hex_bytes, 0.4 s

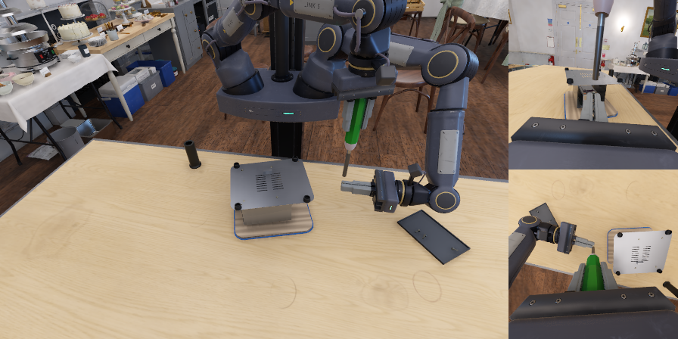R 196 330 505, 0 100 0, -99 0 -10, 27. L 204 527 504, -97 0 26, 26 0 97, 2. Camera 657, -6 66 75, 100 8 0

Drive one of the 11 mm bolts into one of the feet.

7FC7F782F800800800FFF7FA8017FB800800800FFF
